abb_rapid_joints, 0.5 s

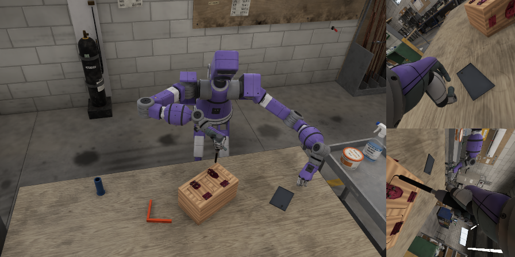R joints 122 51 -91 131 39 -43 -14, 530 -30 333, 90 2 -43, -6 100 -7, 0, tips 65 96 78, 21 30 72, 6 27 61, -11 24 56. L joints 68 58 -25 66 88 -73 -51, 553 438 129, 0 0 -100, -76 65 1, 7, tips 17 -31 106, 18 -63 108, 6 -43 74, -10 -40 66. Torso joints 417. Base. Camera 1588 -211 1386, -76 3 -64, 1 100 3
T_ROB_R: MoveAbsJ [121.8,50.7,-90.8,130.5,38.6,-43.4,-13.9], vmax, fine, tool0;
T_ROB_R: g_MoveTo 0.0;
T_ROB_R: Set_thumb [64.8,96.3,77.7];
T_ROB_R: Set_index [21.0,30.2,71.8];
T_ROB_R: Set_middle [6.0,27.2,61.1];
T_ROB_R: Set_ring [-11.2,24.2,56.3];
T_ROB_L: MoveAbsJ [67.9,58.2,-25.1,65.9,88.3,-73.0,-51.2], vmax, fine, tool0;
T_ROB_L: g_MoveTo 7.4;
T_ROB_L: Set_thumb [17.3,-30.8,106.4];
T_ROB_L: Set_index [17.7,-63.1,108.1];
T_ROB_L: Set_middle [5.9,-43.4,73.8];
T_ROB_L: Set_ring [-9.8,-40.4,65.8];
Set_torso [416.9];
Set_base [0.0,0.0,0.0];

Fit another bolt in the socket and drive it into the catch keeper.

T_ROB_R: MoveAbsJ [122.7,58.4,-97.9,123.7,45.1,-19.2,-33.0], vmax, fine, tool0;
T_ROB_R: Set_thumb [64.6,95.2,80.2];
T_ROB_R: Set_index [21.3,30.2,66.8];
T_ROB_R: Set_middle [4.7,30.7,58.2];
T_ROB_R: Set_ring [-11.1,27.0,50.8];
T_ROB_L: Set_thumb [17.3,-30.9,106.4];
T_ROB_L: Set_index [17.4,-63.0,108.1];
T_ROB_L: Set_middle [5.8,-43.5,73.9];
T_ROB_L: Set_ring [-9.8,-40.4,65.9];
Set_base [0.0,-0.2,0.0];
